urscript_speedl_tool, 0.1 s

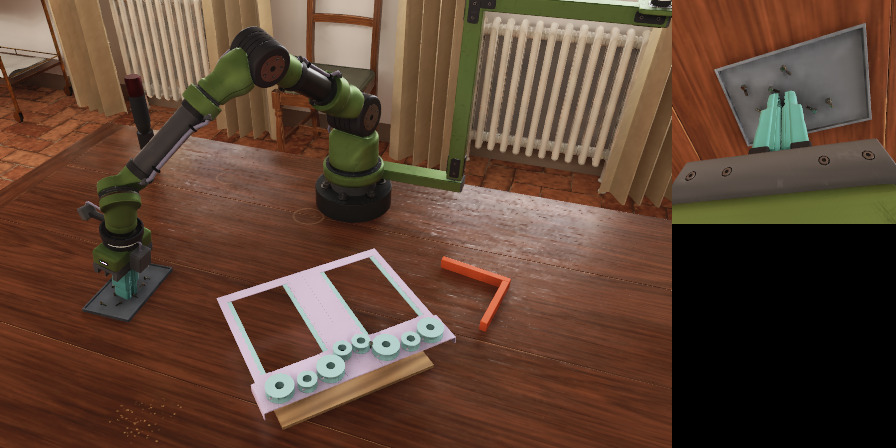R -392 699 781, -20 98 8, 39 0 92, 5. Camera 1478, -1 58 81, 100 1 0

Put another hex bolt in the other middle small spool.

speedl(in_tool([0.004, 0.000, -0.019, 0.00, 0.00, 0.00]), a=5)
rq_move(238)
